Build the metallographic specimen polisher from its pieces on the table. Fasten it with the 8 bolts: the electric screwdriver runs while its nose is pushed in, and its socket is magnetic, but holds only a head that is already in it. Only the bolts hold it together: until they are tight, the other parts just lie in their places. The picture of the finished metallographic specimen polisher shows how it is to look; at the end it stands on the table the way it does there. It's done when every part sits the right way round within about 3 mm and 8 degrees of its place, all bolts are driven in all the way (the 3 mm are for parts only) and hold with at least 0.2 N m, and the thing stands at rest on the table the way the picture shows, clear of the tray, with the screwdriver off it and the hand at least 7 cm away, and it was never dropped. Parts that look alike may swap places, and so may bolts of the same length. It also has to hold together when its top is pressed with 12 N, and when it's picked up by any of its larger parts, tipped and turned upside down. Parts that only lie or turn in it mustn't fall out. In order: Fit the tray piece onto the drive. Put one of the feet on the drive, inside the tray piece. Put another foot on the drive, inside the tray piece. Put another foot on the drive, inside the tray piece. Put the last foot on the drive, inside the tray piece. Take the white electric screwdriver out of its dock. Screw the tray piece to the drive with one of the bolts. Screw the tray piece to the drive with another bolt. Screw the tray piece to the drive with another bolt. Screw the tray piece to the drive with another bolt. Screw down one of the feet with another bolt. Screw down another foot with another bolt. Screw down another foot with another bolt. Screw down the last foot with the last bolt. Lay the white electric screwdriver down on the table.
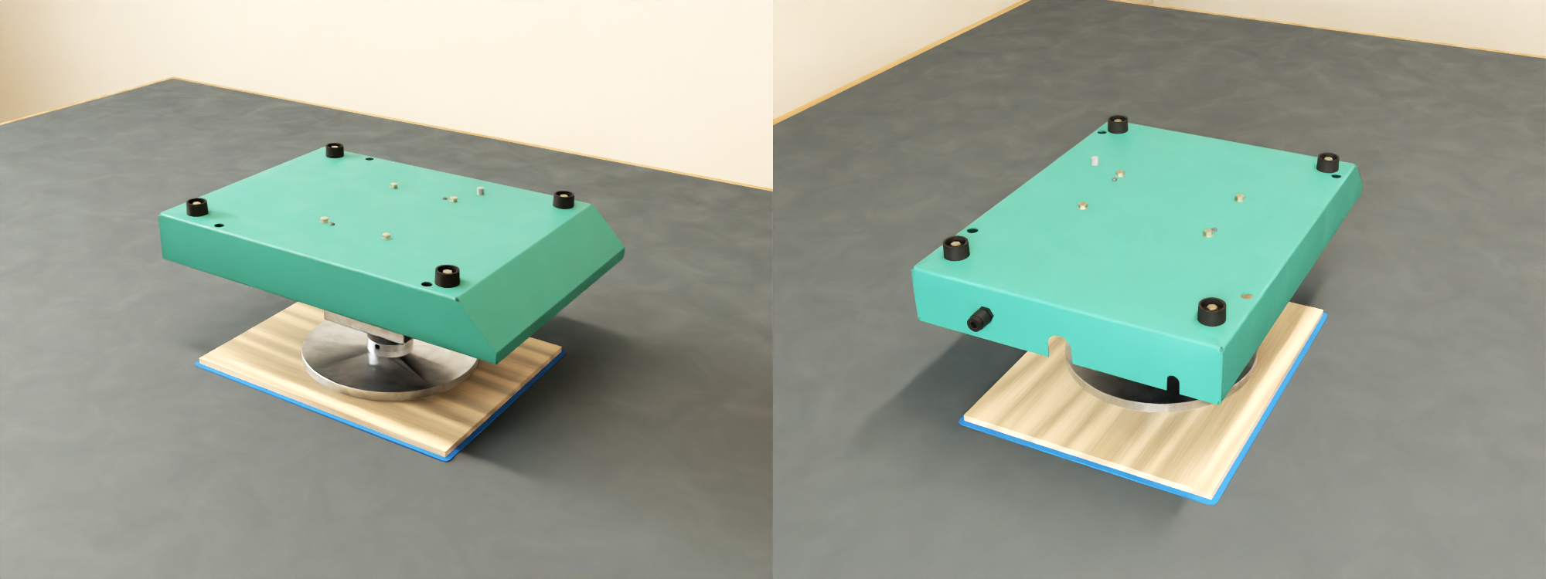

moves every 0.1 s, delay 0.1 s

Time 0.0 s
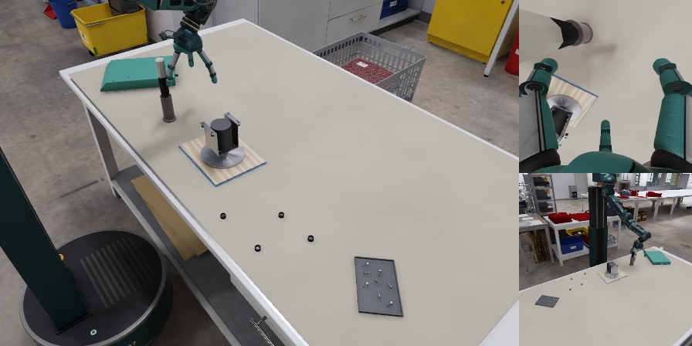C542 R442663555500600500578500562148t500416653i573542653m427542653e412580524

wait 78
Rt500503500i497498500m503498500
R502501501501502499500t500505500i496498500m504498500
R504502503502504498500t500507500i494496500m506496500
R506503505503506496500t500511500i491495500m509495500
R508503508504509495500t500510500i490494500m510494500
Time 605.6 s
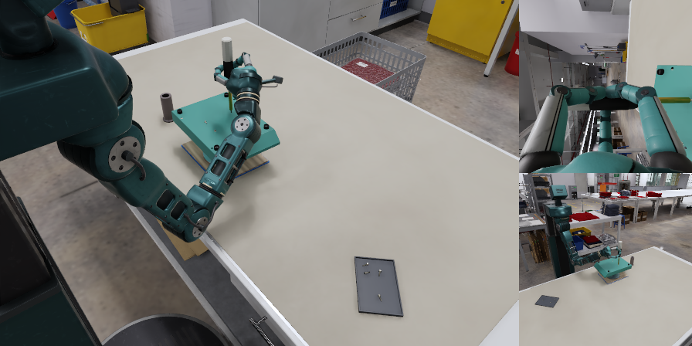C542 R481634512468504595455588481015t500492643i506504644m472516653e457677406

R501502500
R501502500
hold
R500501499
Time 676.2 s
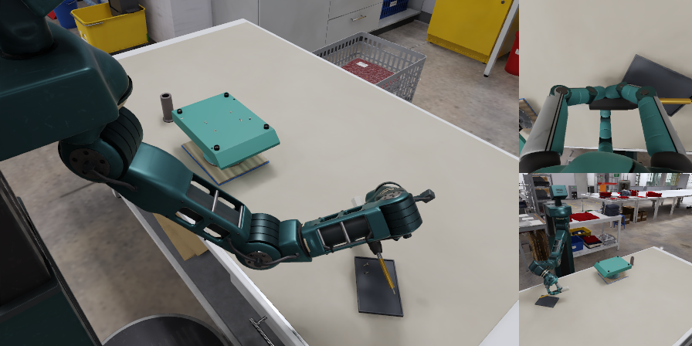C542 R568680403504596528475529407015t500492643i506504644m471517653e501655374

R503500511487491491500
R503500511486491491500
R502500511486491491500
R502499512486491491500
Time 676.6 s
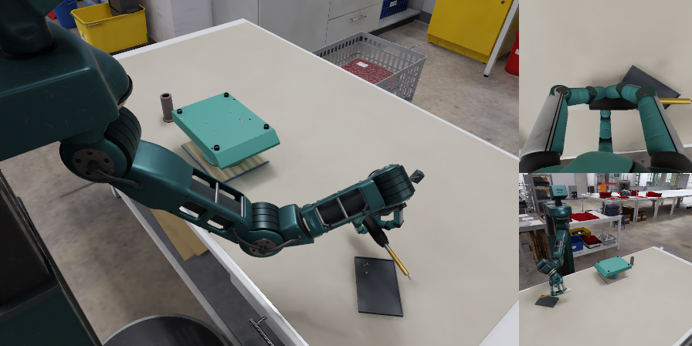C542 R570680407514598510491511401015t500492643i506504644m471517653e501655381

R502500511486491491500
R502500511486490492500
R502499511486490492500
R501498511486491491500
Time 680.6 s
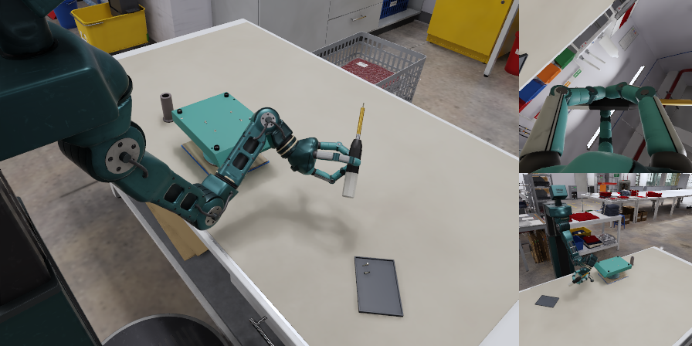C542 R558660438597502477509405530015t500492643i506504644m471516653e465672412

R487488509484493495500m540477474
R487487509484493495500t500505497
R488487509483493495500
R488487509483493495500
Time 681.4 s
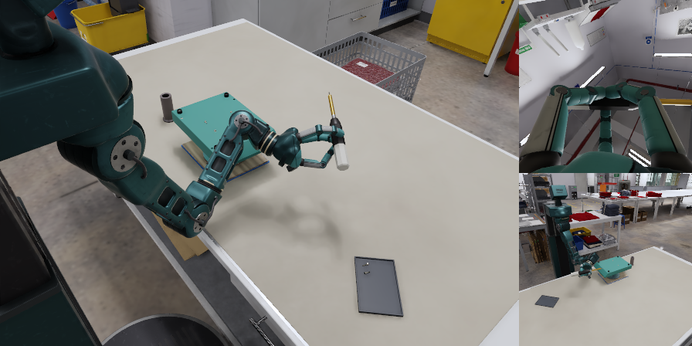C542 R547650447599483502487432572015t500492643i506504644m472516653e457676409

R488487510483494495500i486492489
R487488511483494495500m540477474
R487488512483495495500t500505497
R488487511483495495500
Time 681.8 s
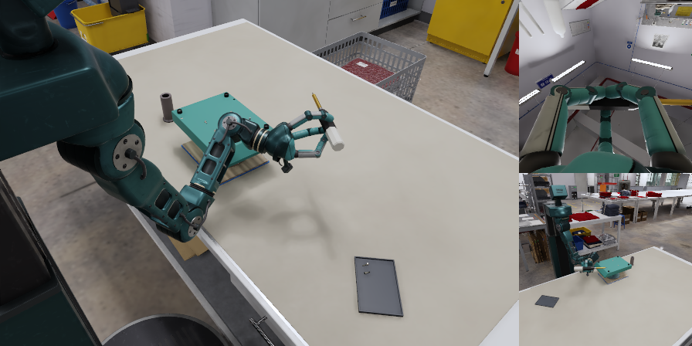C542 R542644452596479516476454585015t500492643i506504644m471516653e453678407

R488488511483495495500
R487488511483495495500
R486488512483495495500t500506497i485492488m541476473
R486488513483496495500
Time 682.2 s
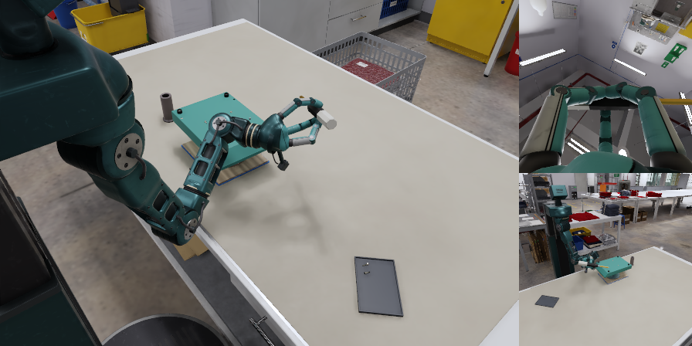C542 R536639458593478529467480592015t500492643i506504644m471516653e451679405

R487489513483496495500
R487489514483496495500
R487489513483496495500
R486489513483496494500i486492489m540477474
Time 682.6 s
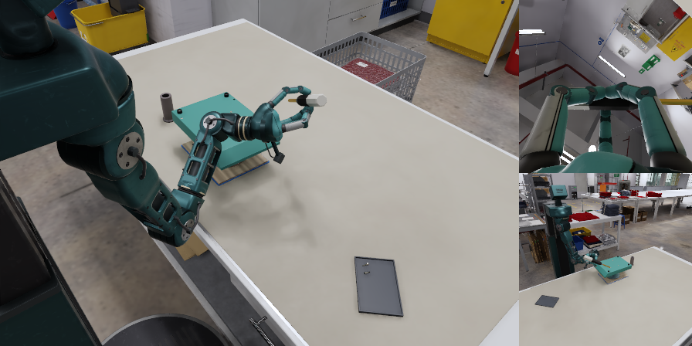C542 R530635464590481540460507592015t500492643i506504644m472516653e449679404

R486489514483496494500
R486489514483496494500t500505497
R486489514483497494500
R486490514483497494500
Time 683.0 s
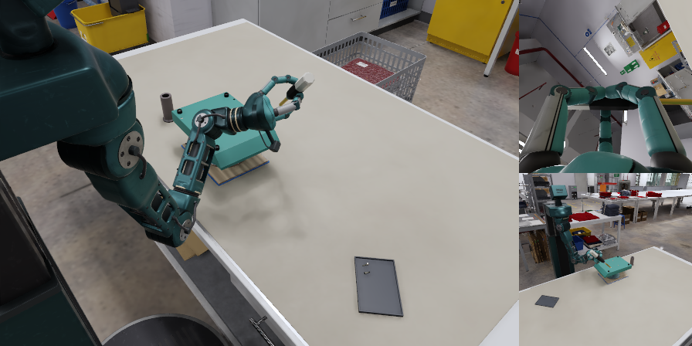C542 R524630471585485550457534584015t500492643i506504644m471516653e447680404

R486490515483497494500
R486490514483497494500t500506497i485491488m541476473
R486491514483497493500
R485493514483497493500
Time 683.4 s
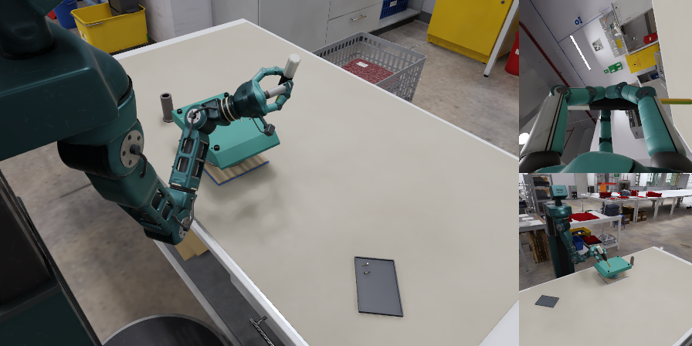C542 R518626477582492556458559569015t500492643i506504644m471516653e446679405

R485494514483497493500
R486494515484497493500
R487496514485498493500i486492489m540477474
R488498511487498493500t500505497
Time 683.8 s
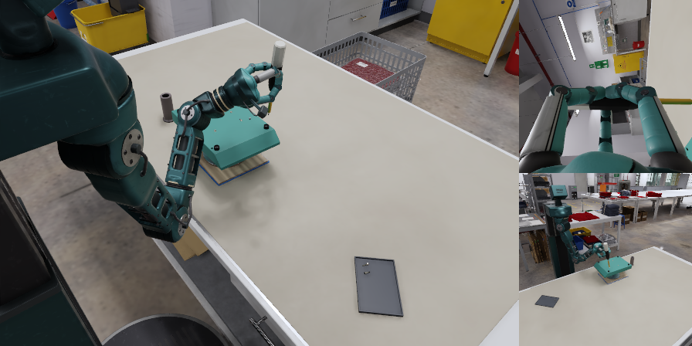C542 R511624484580498561463578550015t500492643i506504644m471516653e445679406

R490502508490498495500
R492506507493499496500
R495508504496499497500
R498509502498499499500t500506497i485492488m541476473
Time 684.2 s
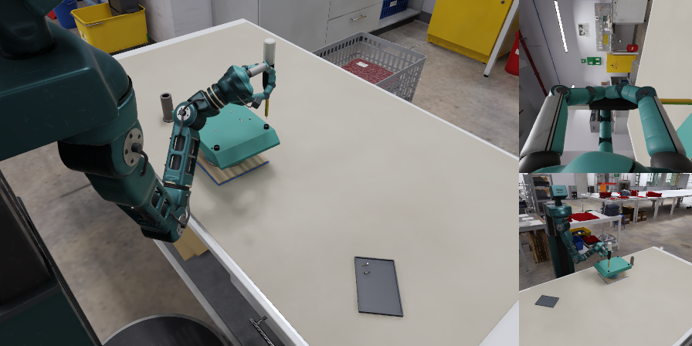C542 R507626488579501562469587538015t500492643i506504644m471516653e444679406

R500508500
R501506499
hold
Ri486492489
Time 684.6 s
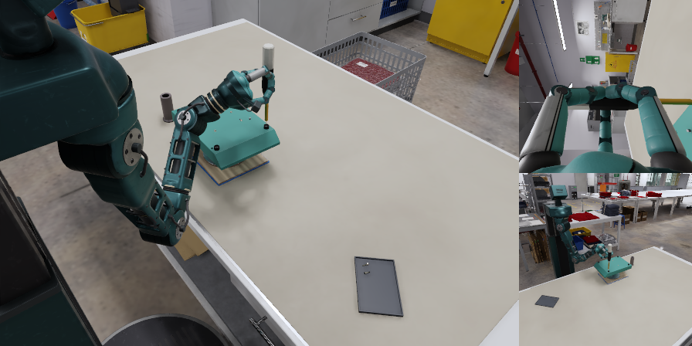C542 R507630488578501562469588537015t500492643i506504644m471516653e443680404

Rm540477474
Rt500505497
hold
hold
hold
Rt500506497i485492488m541476473
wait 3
Ri486492489
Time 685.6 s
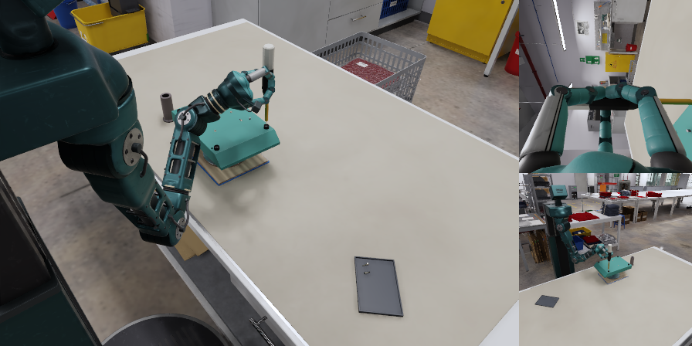C542 R507630488578501562469588537015t500492643i506504644m471516653e443680404

Rm540477474
Rt500505497
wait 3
Rt500506497i485492488m541476473
hold
R500500500
R500501501
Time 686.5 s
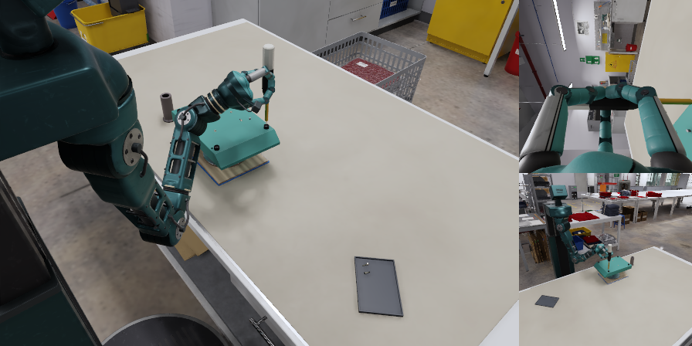C542 R507630488578501562469588537015t500492643i506504644m471516653e443680404

R500503501
R500503501i486492489
R499503500t500505497m540477474
R499502500
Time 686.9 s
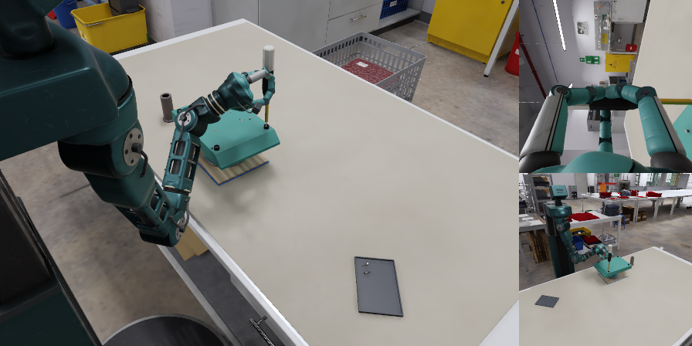C542 R507631488578501562469588537015t500492643i506504644m471516653e443680404

R500502500
R500501499
R500501499t500506497i485492488m541476473
R500501499
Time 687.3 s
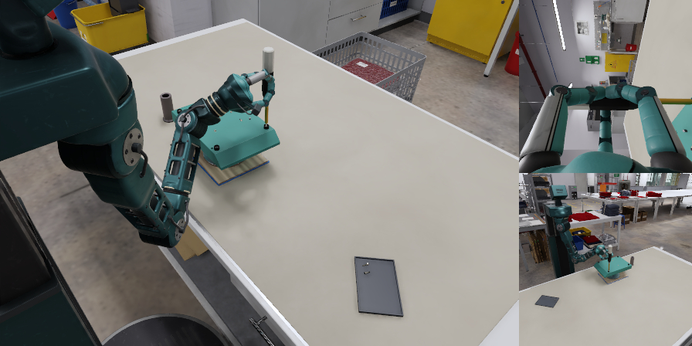C542 R507632488578502563469588537015t500492643i506504644m471516653e443680403

hold
R500501499
hold
R500501500i486492489
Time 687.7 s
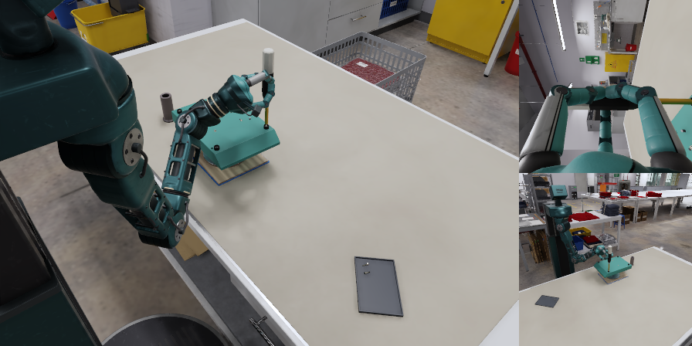C542 R507633488578501563469588537015t500492643i506504644m471516653e443680403

Rt500505497m540477474
R500501499
hold
R500501499
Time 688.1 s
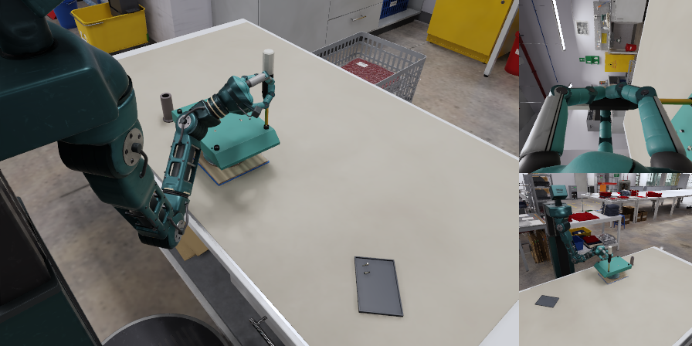C542 R507633488578501563469588537015t500492643i506504644m471516653e443680402

Rt500506497i485492488m541476473
R500501500
hold
R500501499
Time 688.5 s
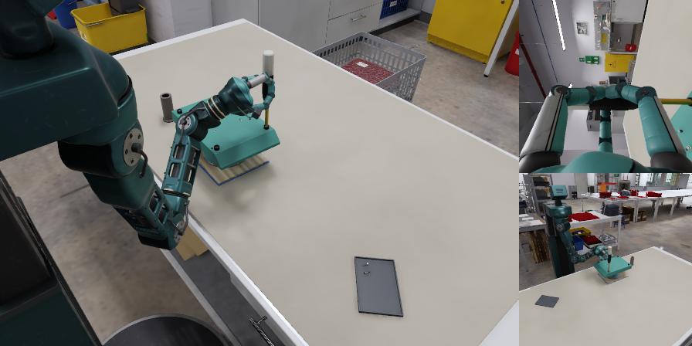C542 R507634488578501562469588537015t500492643i506503644m471516653e443681402

hold
Ri486492489
hold
hold
hold
Rm540477474
Rt500505497
hold
hold
Rt500506497m541476473
Ri485491488m542476472
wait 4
Rm541476473
hold
hold
hold
R500502500
R500503500
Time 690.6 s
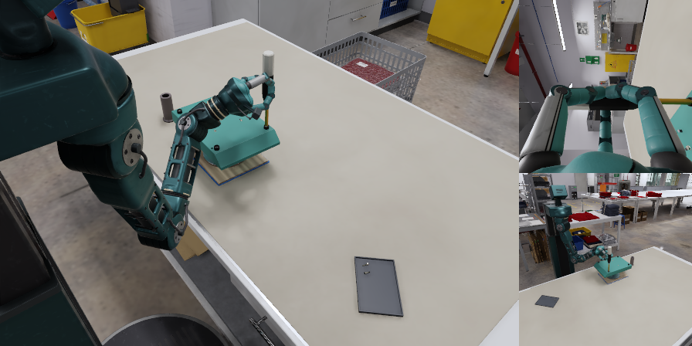C542 R507634488578501562469588537015t500492643i506503644m471516653e443681402

R500504501
R500504501i486492489
R500505500
R500505501
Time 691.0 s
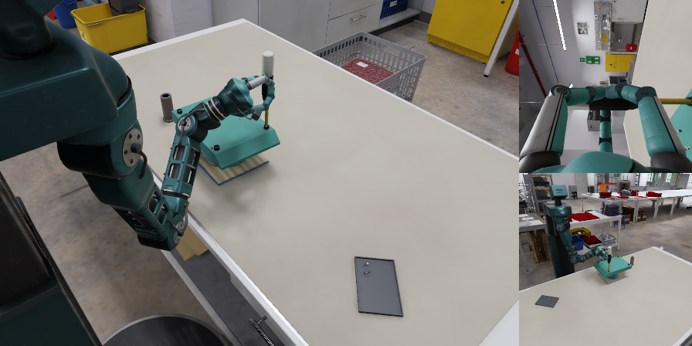C542 R507634488578501562469588537015t500492643i506503644m471516653e443681402

hold
R500505502
hold
R501505501
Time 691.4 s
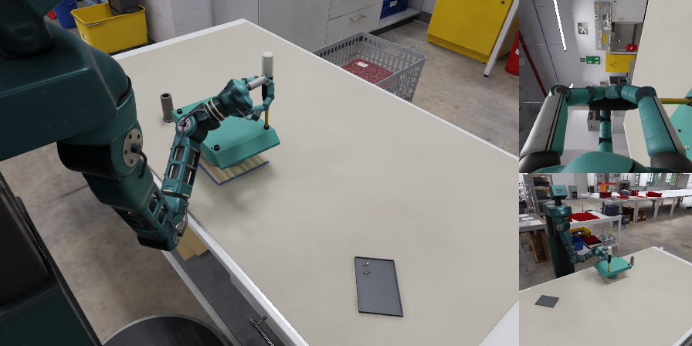C542 R507635488578501562469587537015t500492643i506503644m471517653e443681402

hold
hold
hold
hold
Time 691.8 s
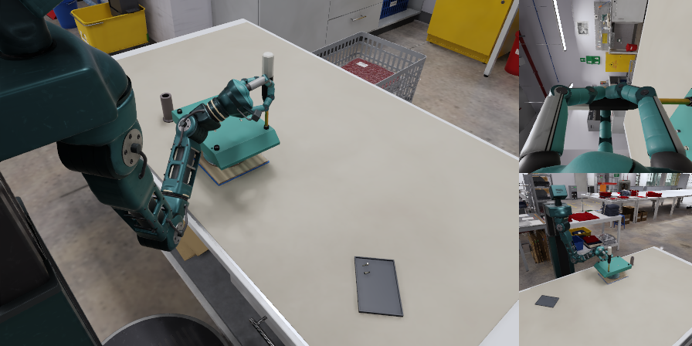C542 R507635488578501562469587537015t500492643i506503644m471517653e443681402

R500504500
hold
hold
hold
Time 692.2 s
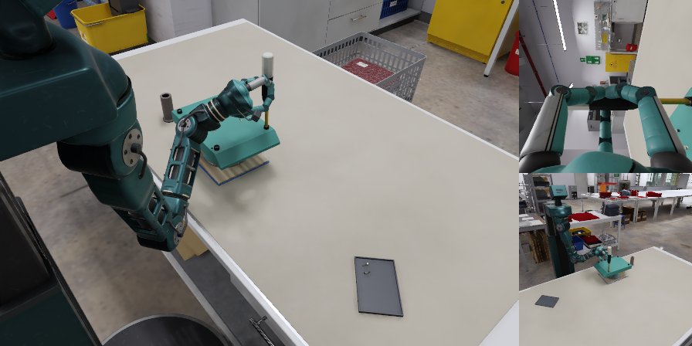C542 R507635487578501563469587537015t500492643i506503644m471517653e443681401

hold
R500505501
hold
hold
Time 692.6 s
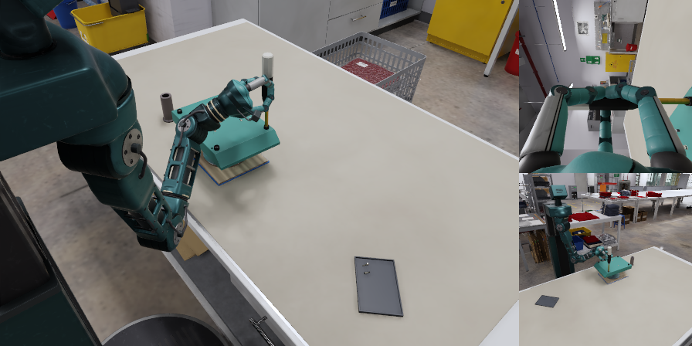C542 R507635487578501563469587538015t500492643i506503644m471517653e443681401

R501505501
hold
hold
hold
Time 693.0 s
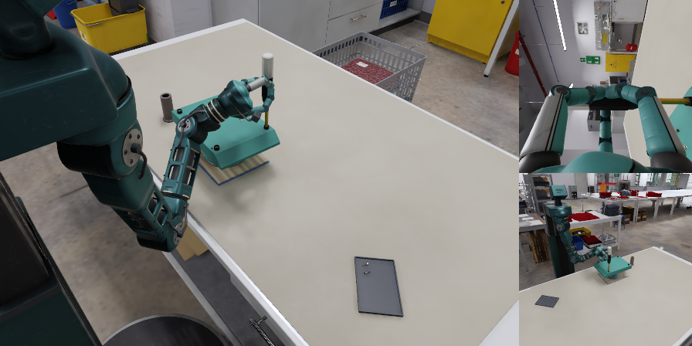C542 R507635487578501563469587538015t500492643i506503644m471517653e443681401

hold
hold
hold
hold
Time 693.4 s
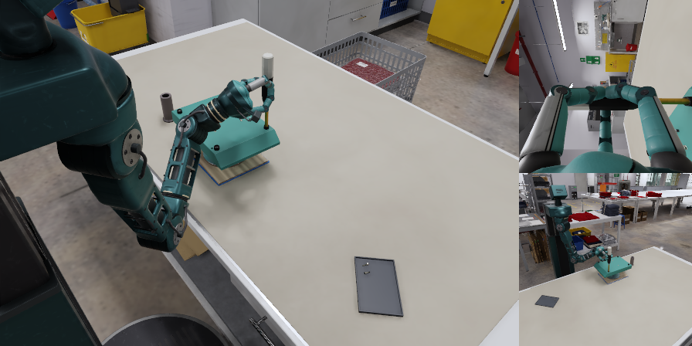C542 R507636487578501563469587538015t500492643i506503644m471517653e443681401

hold
R501505501
hold
hold
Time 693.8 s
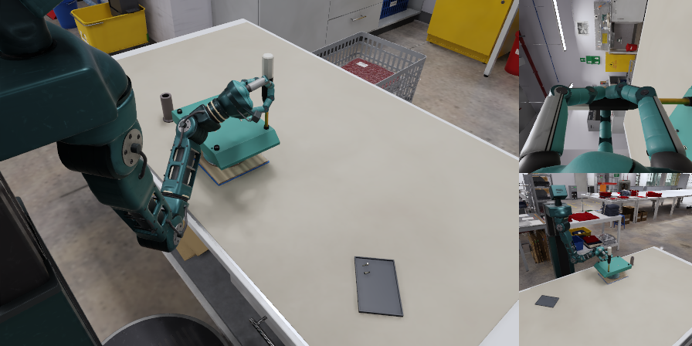C542 R507636487578501563469587538015t500492643i506503644m471517653e443681401

hold
hold
R500505502
hold
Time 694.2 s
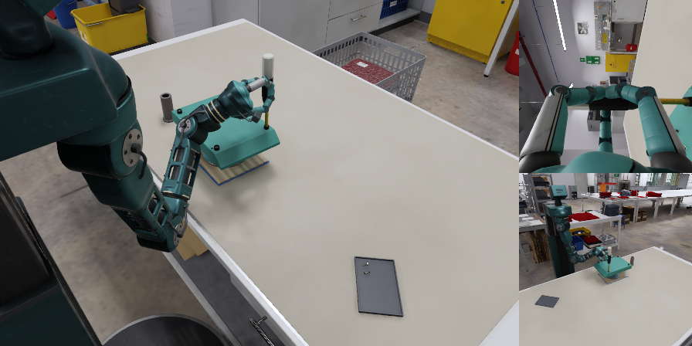C542 R507636487578501563469587538015t500492643i506503644m471517653e443681401

hold
R501504501
hold
hold
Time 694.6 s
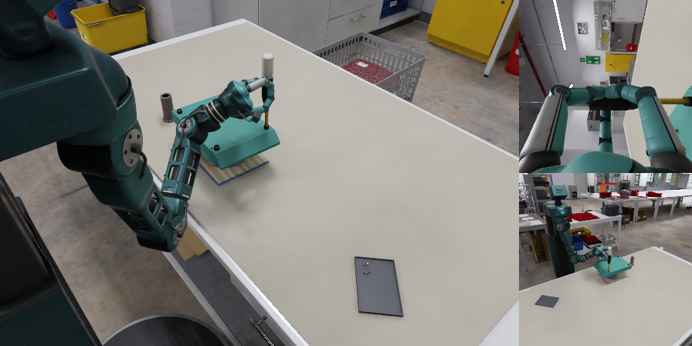C542 R507636488578501562469587537015t500492643i506503644m471517653e443681401

hold
hold
R500504500
hold
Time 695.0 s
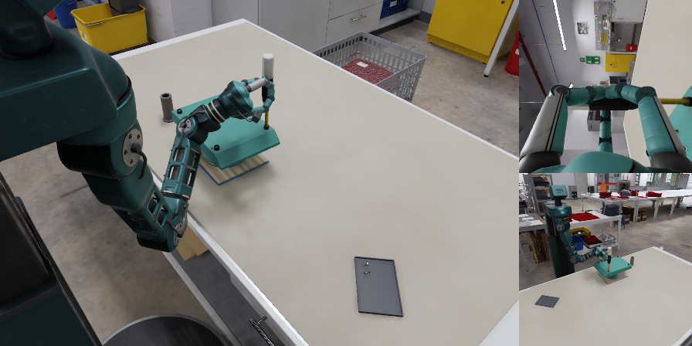C542 R507636488578501563469587537016t500492643i506504644m471517652e443681401

Rm540477475
R500504501t500505497
Ri487492489m539477475
Ri487493490
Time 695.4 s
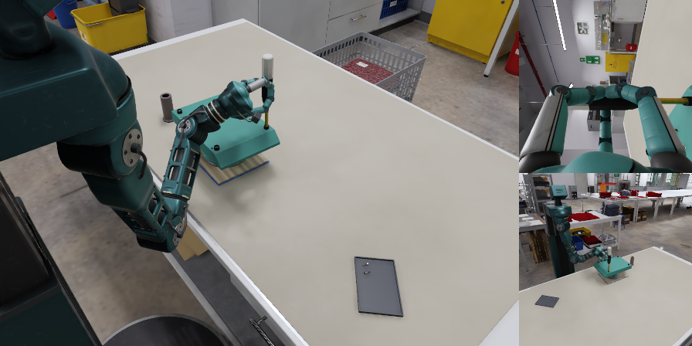C542 R507636487578501563469587537016t500492643i506503644m471517653e442681401

R501504502t500504498m539478476
hold
hold
hold
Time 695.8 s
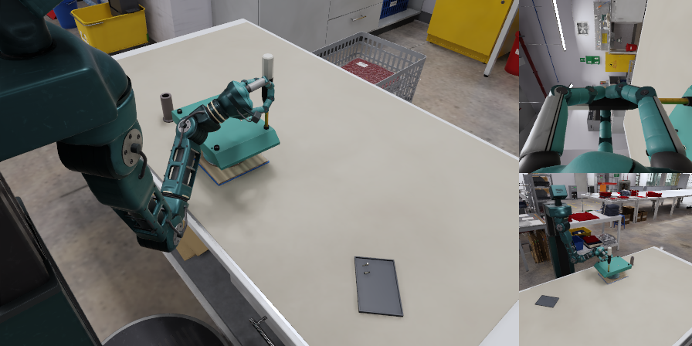C542 R507636487578501562469587538016t500492643i506503644m471517653e443681401

hold
hold
hold
Ri488493491
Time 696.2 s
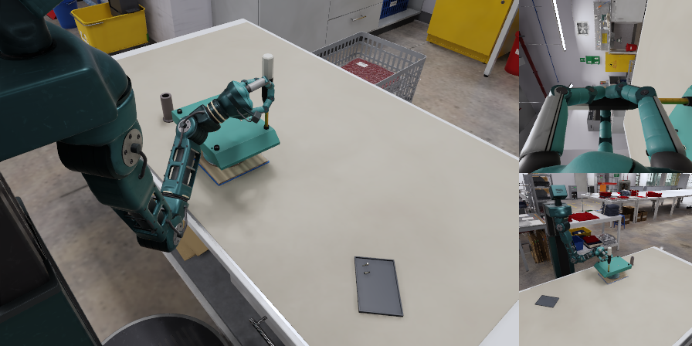C542 R507636487578501562469587537016t500492643i506503644m471517653e443681401

hold
hold
hold
hold
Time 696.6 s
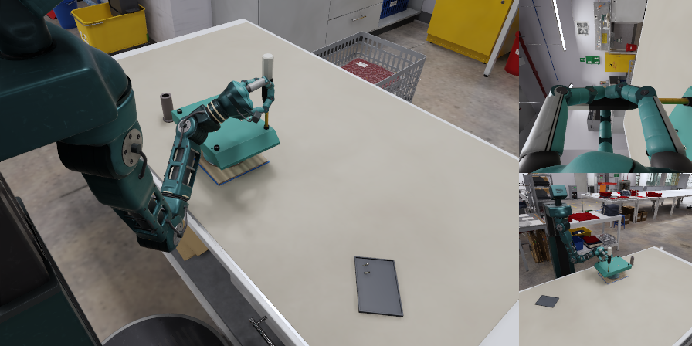C542 R507636487578501562469587537016t500492643i506504644m471517653e443681401

hold
hold
hold
hold
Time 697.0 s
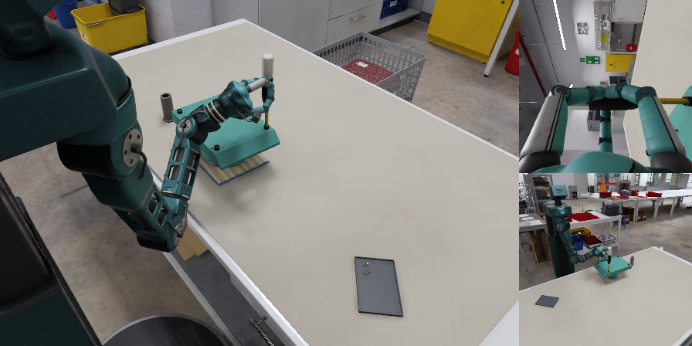C542 R507636487578501562469587537016t500492643i506504644m471517653e443681401

hold
hold
hold
hold
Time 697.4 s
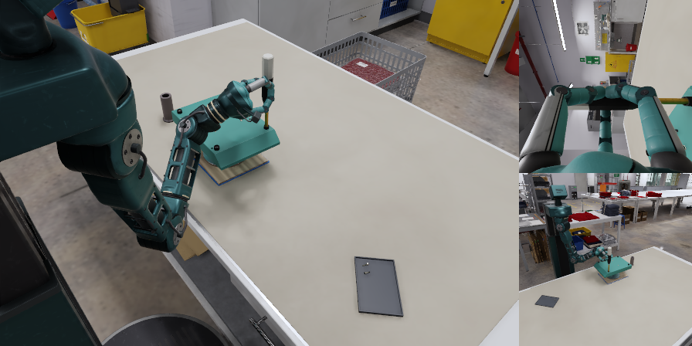C542 R507636487578501562469587537016t500492643i506504644m471517653e443681401

hold
hold
hold
hold
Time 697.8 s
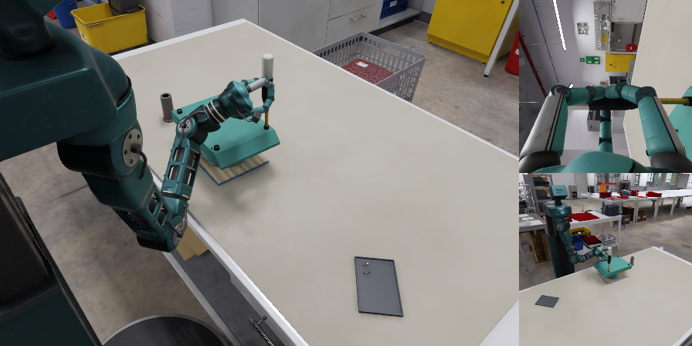C542 R507636487578501562469587537016t500492643i506504644m471517653e443681401

hold
hold
hold
hold
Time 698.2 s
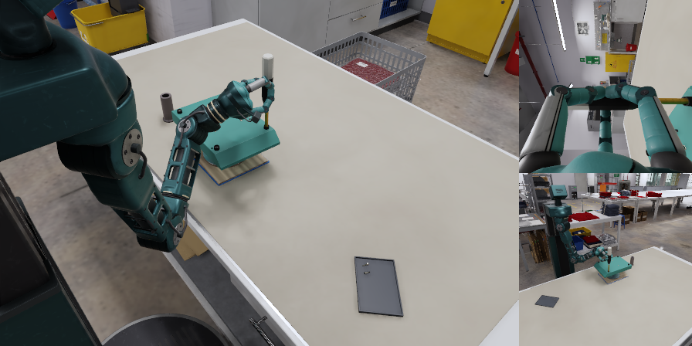C542 R507636487578501562469587537016t500492643i506504644m471517653e443681401

hold
hold
hold
hold
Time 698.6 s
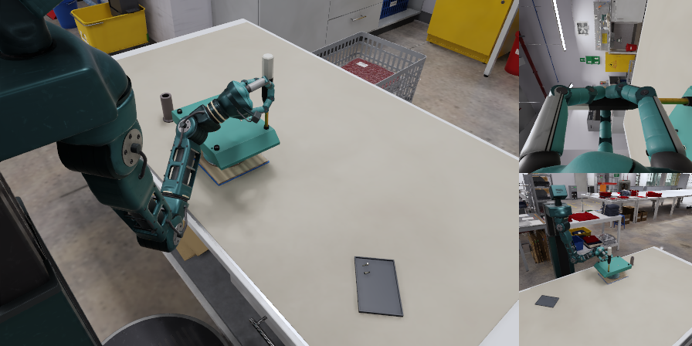C542 R507636487578501562469587537016t500492643i506504644m471517653e443681401

hold
hold
hold
R500502501
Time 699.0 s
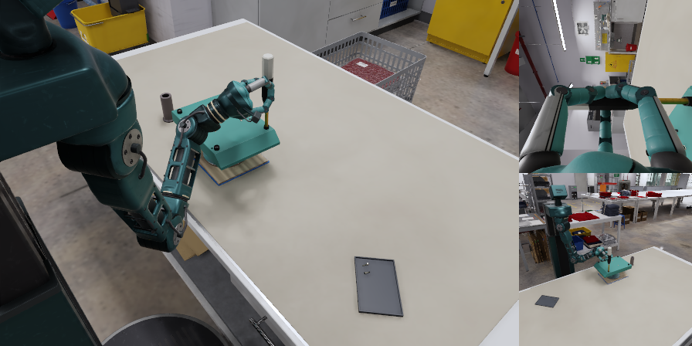C542 R507636487578501562469587537016t500492643i506504644m471517653e443681401

R500500501
R502495501
R505490500499501500500
R510486498499503500500
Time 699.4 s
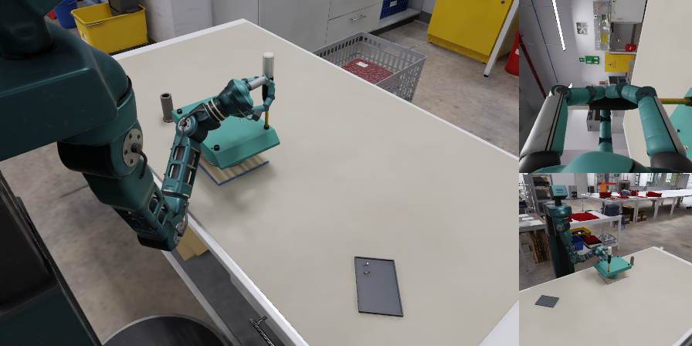C542 R508635488578502562469588537016t500492643i506504644m471517653e443681402

R515482496499504501500i487493490
R523487494498506502500
R531493491498508503500
R538500488497510504500
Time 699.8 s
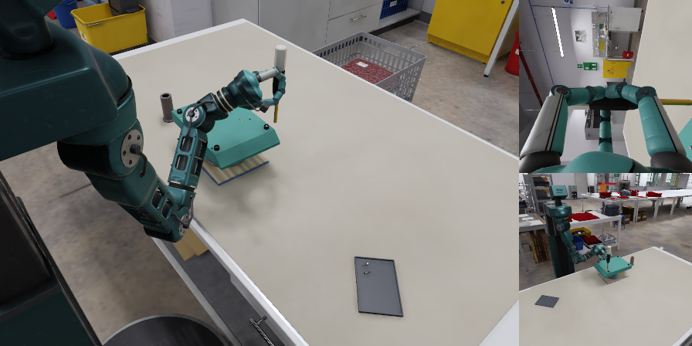C542 R516630486583505556470588537016t500492643i506504644m471517653e446679407

R542503484496511504500
R542508482495512505500
R540512480494512506500
R539515478494512507500
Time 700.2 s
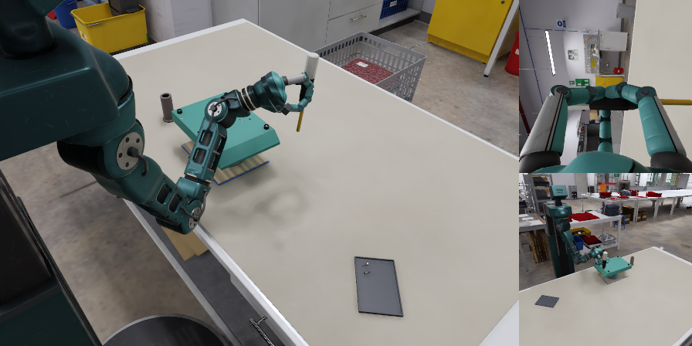C542 R535632478590514541470588536016t500492643i506504644m471517653e452676411

R538518476494512507500
R536518475493511508500
R534519473493511508500
R533519472493510508500
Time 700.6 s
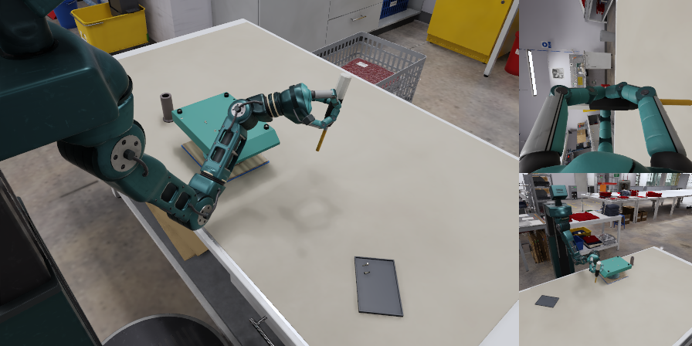C542 R551641467593528522466588532016t500492643i506504644m471517653e459674412

R533520470493510509500
R532520470493510509500
R531521469492509509500
R529521469492509510500
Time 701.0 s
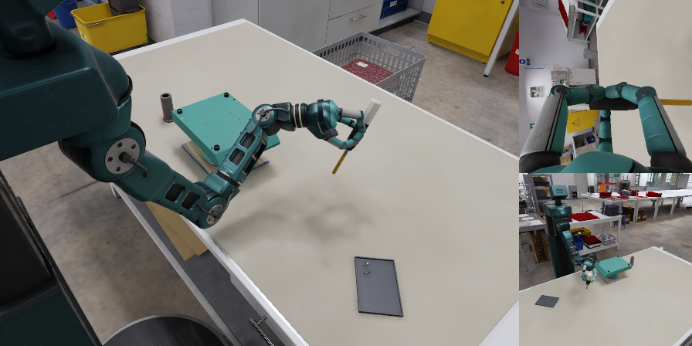C542 R566651454591542505459587528016t500492643i506504644m471517653e466671412

R528520468493509510500
R528520467493508511500
R527520466492508511500
R526520465492508511500
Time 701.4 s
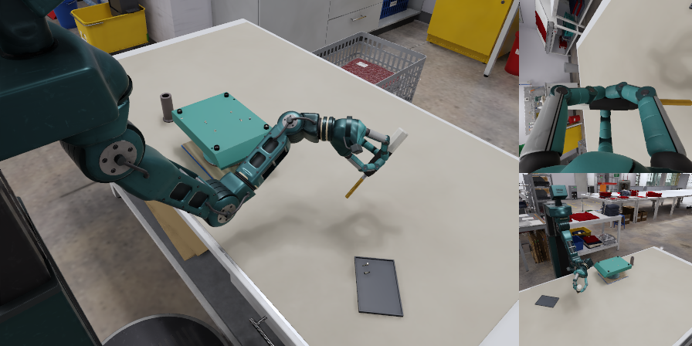C542 R579661439582555487448582524016t500492643i506504644m471517653e474668411

R526520464492507512500
R526519463493506512500
R525518462493506512500
R522517462493506513500
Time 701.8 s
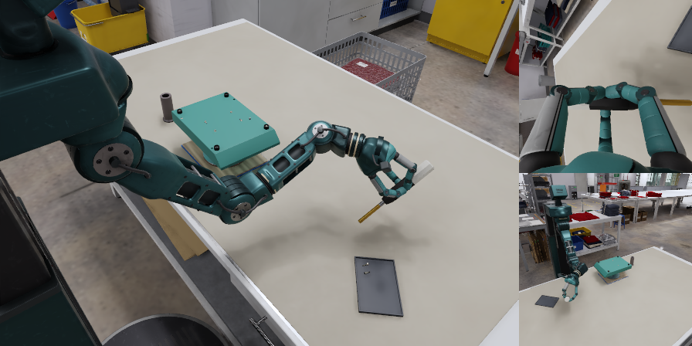C542 R590670423569567472436575520016t500492643i506504644m471517653e484663409

R519515462493506513500
R516515465494505511500
R513515470495503509500
R509514477496502507500
